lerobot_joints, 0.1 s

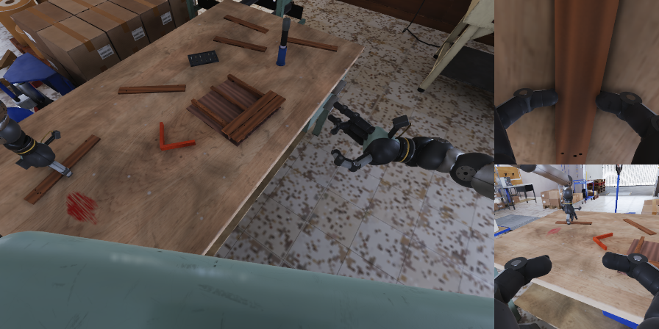R joints 61 72 -93 105 3 55 151, 470 -151 271, 2 100 0, 100 -2 0, 48, tips 0 -33 129, 23 103 129, 0 32 130, -23 103 129. L joints 65 64 -99 33 -61 19 138, 420 734 1, 1 2 -100, -30 -95 -2, 35, tips 0 27 129, 23 -96 135, 0 -25 129, -23 -96 135. Torso joints 748. Base. Camera 121 9 699, 51 7 -86, 14 -99 0
{"right_j1.pos": 61.4, "right_j2.pos": 71.6, "right_j3.pos": -92.8, "right_j4.pos": 105.0, "right_j5.pos": 2.6, "right_j6.pos": 55.4, "right_j7.pos": 150.8, "right_grip.pos": 38, "right_thumb_x.pos": 0.0, "right_thumb_y.pos": -33.4, "right_thumb_z.pos": 129.0, "right_index_x.pos": 23.0, "right_index_y.pos": 102.7, "right_index_z.pos": 128.8, "right_middle_x.pos": 0.0, "right_middle_y.pos": 32.2, "right_middle_z.pos": 130.5, "right_ring_x.pos": -23.0, "right_ring_y.pos": 102.5, "right_ring_z.pos": 129.0, "left_j1.pos": 64.9, "left_j2.pos": 64.0, "left_j3.pos": -99.4, "left_j4.pos": 33.3, "left_j5.pos": -60.8, "left_j6.pos": 18.8, "left_j7.pos": 138.3, "left_grip.pos": 28, "left_thumb_x.pos": 0.0, "left_thumb_y.pos": 27.5, "left_thumb_z.pos": 128.9, "left_index_x.pos": 23.0, "left_index_y.pos": -96.0, "left_index_z.pos": 134.9, "left_middle_x.pos": 0.0, "left_middle_y.pos": -25.1, "left_middle_z.pos": 129.4, "left_ring_x.pos": -23.0, "left_ring_y.pos": -96.2, "left_ring_z.pos": 134.8, "t1.pos": 748.1, "forward.pos": 0.0, "left.pos": 0.0, "turn_left.pos": 0.0}

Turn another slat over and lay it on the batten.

{"right_j1.pos": 61.4, "right_j2.pos": 71.5, "right_j3.pos": -92.7, "right_j4.pos": 104.9, "right_j5.pos": 2.5, "right_j6.pos": 55.4, "right_j7.pos": 150.9, "right_grip.pos": 38, "right_thumb_x.pos": 0.0, "right_thumb_y.pos": -33.6, "right_thumb_z.pos": 129.1, "right_index_x.pos": 23.0, "right_index_y.pos": 102.8, "right_index_z.pos": 128.8, "right_middle_x.pos": 0.0, "right_middle_y.pos": 32.2, "right_middle_z.pos": 130.5, "right_ring_x.pos": -23.0, "right_ring_y.pos": 102.0, "right_ring_z.pos": 129.6, "left_j1.pos": 64.9, "left_j2.pos": 62.4, "left_j3.pos": -100.5, "left_j4.pos": 30.6, "left_j5.pos": -61.4, "left_j6.pos": 20.7, "left_j7.pos": 137.5, "left_grip.pos": 16, "left_thumb_x.pos": 0.0, "left_thumb_y.pos": 12.4, "left_thumb_z.pos": 121.6, "left_index_x.pos": 23.0, "left_index_y.pos": -88.9, "left_index_z.pos": 140.3, "left_middle_x.pos": 0.0, "left_middle_y.pos": -2.1, "left_middle_z.pos": 118.1, "left_ring_x.pos": -23.0, "left_ring_y.pos": -88.6, "left_ring_z.pos": 140.5, "t1.pos": 747.9, "forward.pos": 0.1, "left.pos": -0.1, "turn_left.pos": 0.0}
